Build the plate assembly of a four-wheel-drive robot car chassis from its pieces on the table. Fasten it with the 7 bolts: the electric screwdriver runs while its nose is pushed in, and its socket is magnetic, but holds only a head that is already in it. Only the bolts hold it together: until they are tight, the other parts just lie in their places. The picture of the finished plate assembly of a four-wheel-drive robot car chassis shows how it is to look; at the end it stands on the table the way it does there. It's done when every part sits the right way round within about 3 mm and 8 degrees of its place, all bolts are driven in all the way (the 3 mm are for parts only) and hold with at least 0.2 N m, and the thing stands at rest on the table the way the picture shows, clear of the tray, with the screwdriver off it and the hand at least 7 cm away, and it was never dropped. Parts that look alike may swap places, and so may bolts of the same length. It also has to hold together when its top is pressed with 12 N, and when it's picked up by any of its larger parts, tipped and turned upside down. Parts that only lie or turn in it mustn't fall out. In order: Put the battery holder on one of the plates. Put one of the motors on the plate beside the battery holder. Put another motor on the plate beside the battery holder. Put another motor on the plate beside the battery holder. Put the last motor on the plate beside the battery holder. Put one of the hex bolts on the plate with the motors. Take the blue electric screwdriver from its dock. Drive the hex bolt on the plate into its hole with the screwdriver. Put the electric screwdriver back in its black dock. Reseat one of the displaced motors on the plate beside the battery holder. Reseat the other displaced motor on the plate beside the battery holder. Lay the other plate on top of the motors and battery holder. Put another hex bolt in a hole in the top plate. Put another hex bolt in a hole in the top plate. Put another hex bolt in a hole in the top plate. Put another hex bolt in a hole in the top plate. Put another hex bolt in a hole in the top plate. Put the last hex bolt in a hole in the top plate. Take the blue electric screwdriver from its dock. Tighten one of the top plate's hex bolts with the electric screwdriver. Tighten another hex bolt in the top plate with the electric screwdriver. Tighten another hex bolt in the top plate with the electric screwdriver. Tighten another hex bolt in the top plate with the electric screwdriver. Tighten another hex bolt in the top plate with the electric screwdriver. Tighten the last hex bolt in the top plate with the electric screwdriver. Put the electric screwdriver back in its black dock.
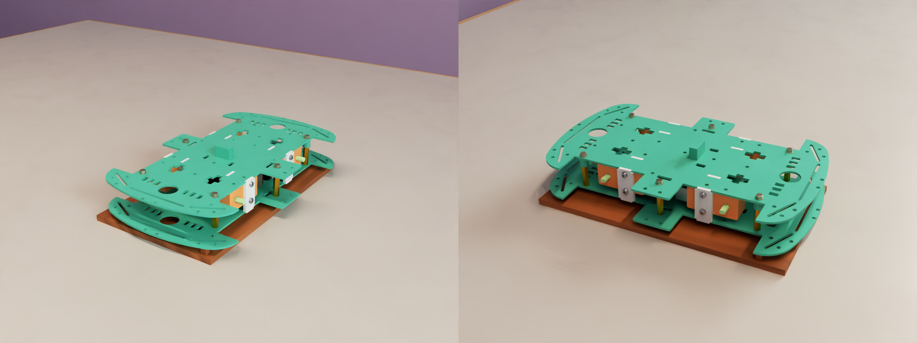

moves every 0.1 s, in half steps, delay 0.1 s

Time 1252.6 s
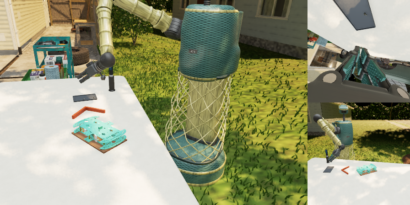C524 R388613587421558521475501403006e425491656

R493502418497464489500
R499500415497462489500e511488488
R503498413498460487500e513486485
R506498413499458489500e513486485
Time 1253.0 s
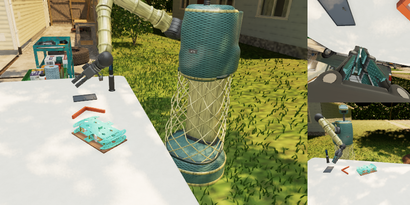C524 R387614570424565499502501400006e427488652

R510496412499456489500e513486485
R514496413501456487500e515486481
R520496416504456487500e519484479
R525496420504456487500e524480473
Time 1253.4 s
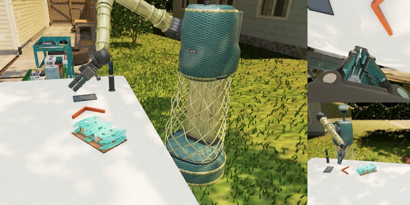C524 R389614553432570480529501404006e430486648

R526496424502458489500e531476466
R529494429504460490500e539472457
R530494438505462491500e547470451
R527496446505466491500e553468448
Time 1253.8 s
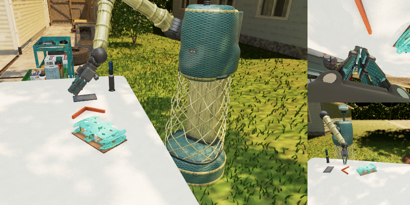C524 R396614536448577463559501419006e439480637

R525498458504472493500e557470444
R520498467504478496500e560474443
R519498474504482496500e563478443
R516498477504484496500e567480442
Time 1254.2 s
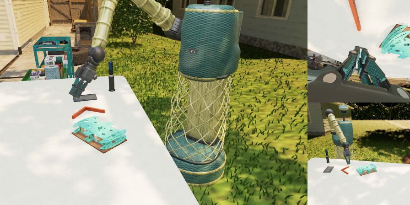C524 R400614528459580456572500431006e452475625

R515496478503484497500e568484440
R513498480504486498500
R516498479504486498500
R520496472504482498500e563500446
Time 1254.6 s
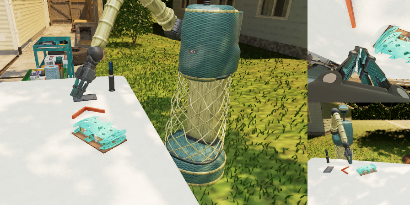C524 R403613523465582454580500440006e467472612

R528498463506472497500
R540500453510462495500e551514450
R550500445513454495500e536518460
R557500444514448494500e518522471
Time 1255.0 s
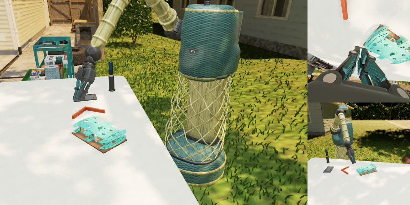C524 R412613513480586453593501463006e477475601

R560500443515444495500e506526478
R564500442517442496500e500528479
R567502445517442499500
R566502449516444501500e494532483
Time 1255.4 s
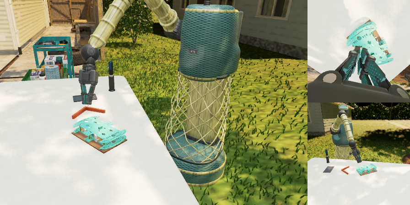C524 R425613501501592460600500505006e480481596

R563504455514444502500
R558502458513444504500e488534486
R559502462513446504500e489534485
R559504465512446505500e495534482
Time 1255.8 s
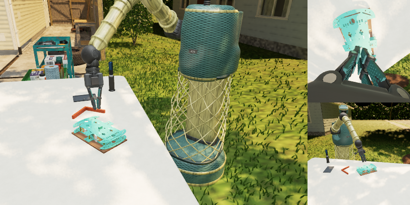C524 R438614492513596474589500545006e478488592

R558504469512446508500e502534480
R555504472510446509500
R557506476510446509500e512528478
R554506479509448511500e512524481
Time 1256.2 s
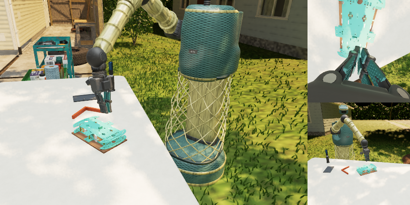C524 R450615486514598488564500577006e480494588

R550504484508448512500
R546504488508450512500e519512485
R543500491505452513500
R536498493505456513500
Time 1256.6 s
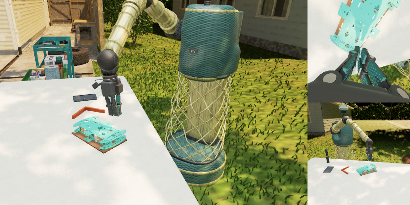C524 R460616483508600497531500595006e484497584

R534496496502460513500e520496493
R528492496501464511500
R524490497502468510500
R520490499502474507500
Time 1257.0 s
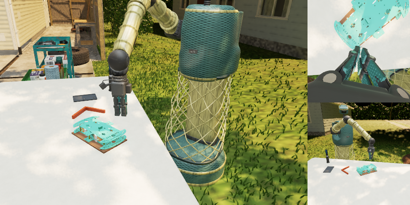C524 R466614482500600500504500600006e488495583

R517494499500480506500e506490503
R513492498500484506500
R507492498499488504500
hold
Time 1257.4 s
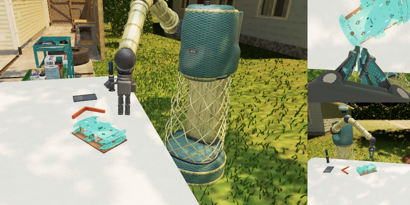C524 R469613482495600500491500600006e490493583

R503498500500498500500
R501500501
hold
hold
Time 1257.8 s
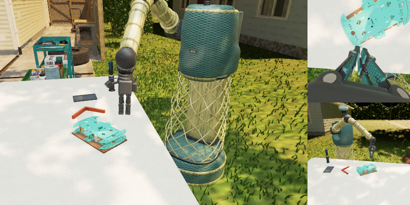C524 R469613482495600500490500600006e490493583

hold
R500500500
R500506500
R500516500
R499536501
R497552500
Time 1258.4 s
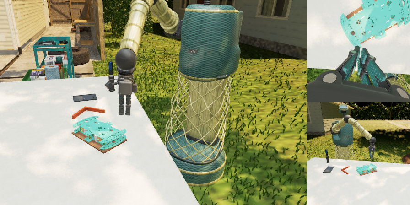C524 R469615482496600500491500600006e490495582

R496560502
R497558503499500501500
R500542503
R503524500
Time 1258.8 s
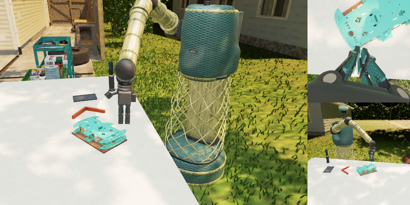C524 R468628482495600500491500600006e489502580

R501508499
R501504501
hold
hold
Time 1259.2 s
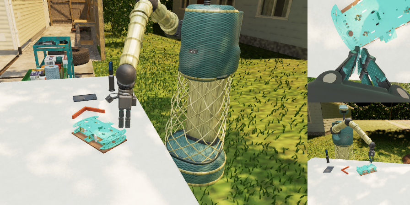C524 R469630482495600499491500600006e489503580

hold
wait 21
R499502499
R496506499
R494512500500498500500
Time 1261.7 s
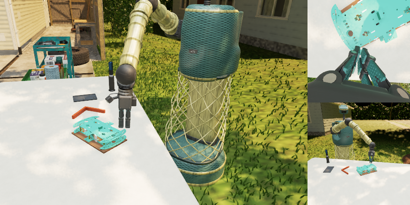C524 R468631482495600499491500600006e489504579

R492516500
R493516499
R496510499501500501500
R499506501
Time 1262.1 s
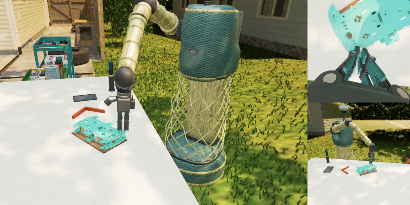C524 R467634482495600500490500599006e488507579

R500504500
R500504500
R501504499
R500504500
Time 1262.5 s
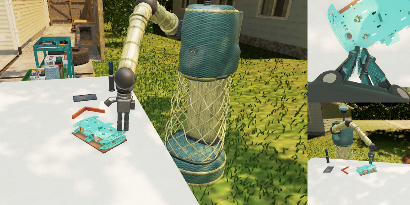C524 R467634482494600500490499599006e488507578

R500502503
hold
R500500500
R500500500500500500500
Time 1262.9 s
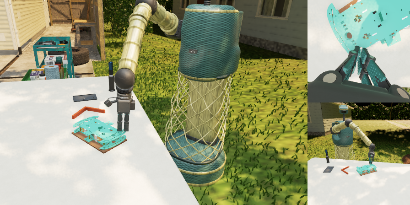C524 R467635482495600500490499599006e488507578

R500500500
R500502500
hold
R503502500
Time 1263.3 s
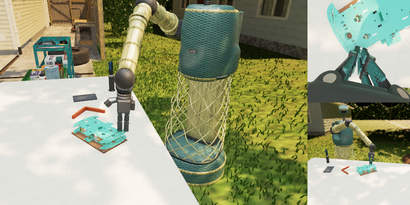C524 R467635482495600500490500599006e488507578

R501502499
hold
hold
hold
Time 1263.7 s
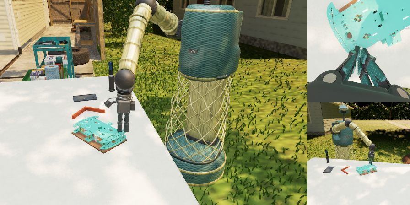C524 R467635482495600500490500599006e488508578

hold
hold
R500500500500500500514
R500500500500500500505
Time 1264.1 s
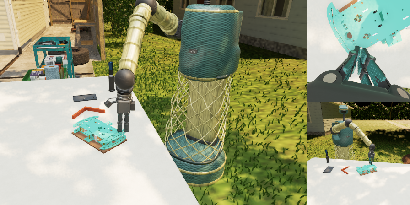C524 R467635482495600500490500599010e488508578

hold
hold
hold
hold
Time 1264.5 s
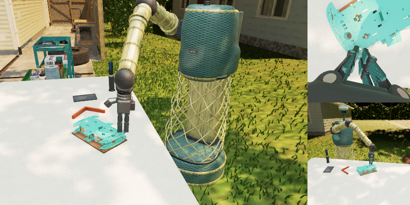C524 R467635482495600500490500599011e488508578

hold
hold
hold
hold
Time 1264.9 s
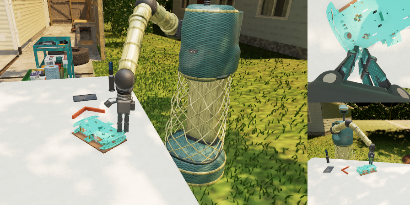C524 R467635482495600500490500599011e488508578

hold
hold
hold
hold
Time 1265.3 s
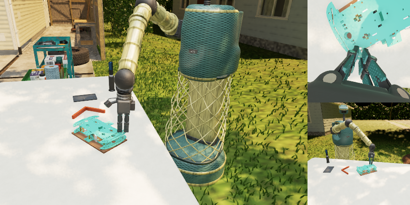C524 R467635482495600500490500599011e488508578

hold
hold
hold
hold
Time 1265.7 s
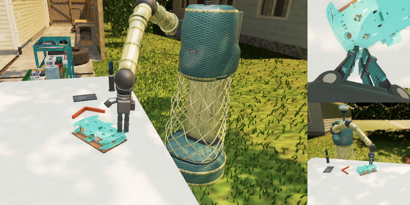C524 R467635482495600500490500599011e488508578

hold
hold
hold
hold
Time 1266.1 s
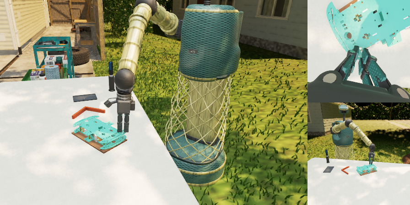C524 R467635482495600500490500599011e488508578

hold
hold
hold
hold
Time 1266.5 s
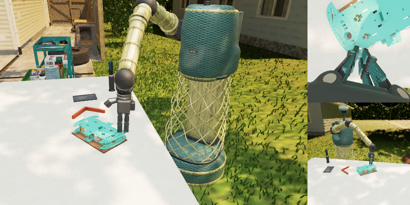C524 R467635482495600500490500599011e488508578

hold
hold
hold
hold
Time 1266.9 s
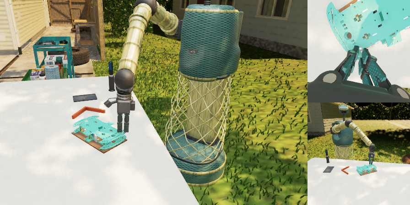C524 R467635482495600500490500599011e488508578

hold
hold
hold
hold
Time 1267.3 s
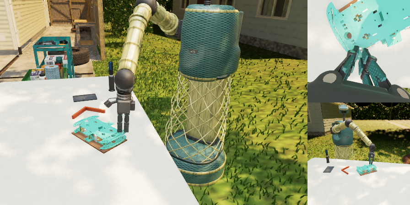C524 R467635482495600500490500599011e488508578

hold
hold
hold
hold
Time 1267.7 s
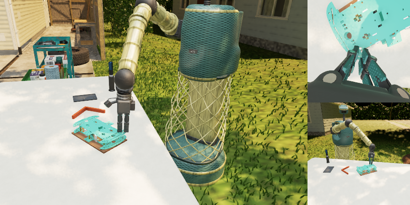C524 R467635482495600500490500599011e488508578

hold
hold
hold
hold
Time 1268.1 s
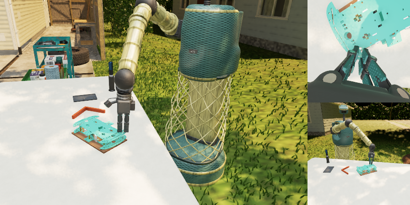C524 R467635482495600500490500599011e488508578

hold
hold
hold
hold
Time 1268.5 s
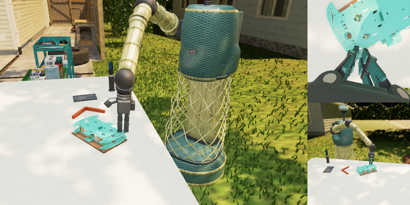C524 R467635482495600500490500599011e488508578

hold
hold
hold
hold
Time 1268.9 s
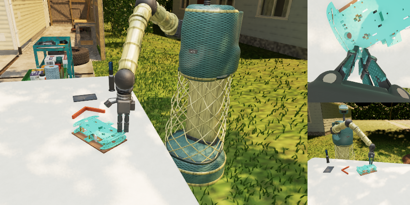C524 R467635482495600500490500599011e488508578

hold
hold
hold
hold
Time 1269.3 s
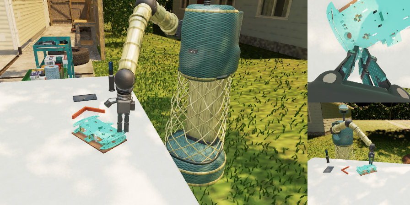C524 R467635482495600500490500599011e488508578

hold
hold
hold
hold
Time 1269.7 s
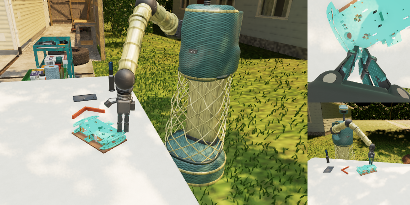C524 R467635482495600500490500599011e488508578

hold
hold
hold
hold
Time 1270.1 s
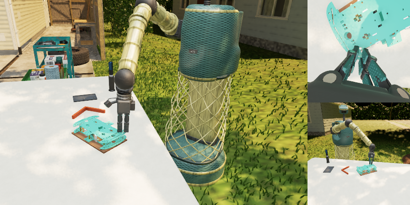C524 R467635482495600500490500599011e488508578

hold
hold
hold
hold
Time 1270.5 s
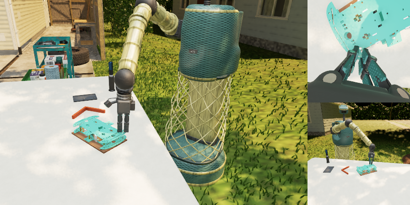C524 R467635482495600500490500599011e488508578

hold
hold
hold
hold
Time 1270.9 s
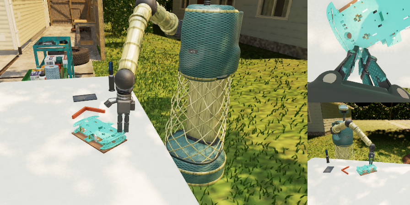C524 R467635482495600500490500599011e488508578

hold
hold
hold
hold
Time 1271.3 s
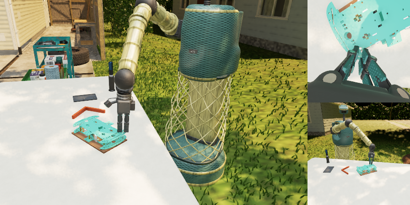C524 R467635482495600500490500599011e488508578

hold
hold
hold
hold
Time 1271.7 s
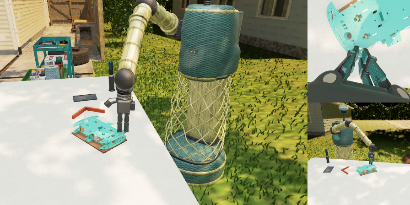C524 R467635482495600500490500599011e488508578

hold
hold
hold
hold
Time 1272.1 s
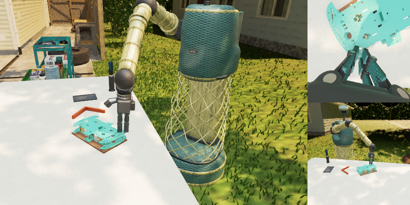C524 R467635482495600500490500599011e488508578

hold
hold
hold
hold
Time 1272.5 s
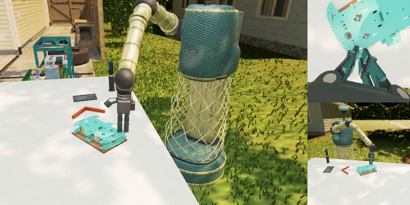C524 R467635482495600500490500599011e488508578

hold
hold
hold
hold
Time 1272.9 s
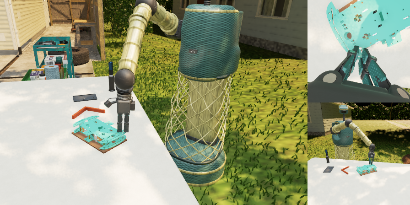C524 R467635482495600500490500599011e488508578

hold
hold
hold
hold
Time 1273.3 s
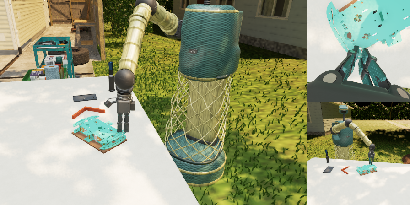C524 R467635482495600500490500599011e488508578

hold
hold
hold
hold
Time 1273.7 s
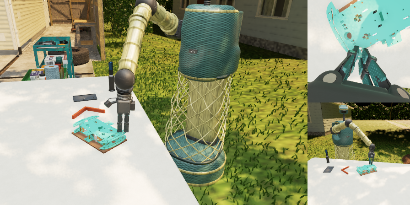C524 R467635482495600500490500599011e488508578

hold
hold
hold
hold
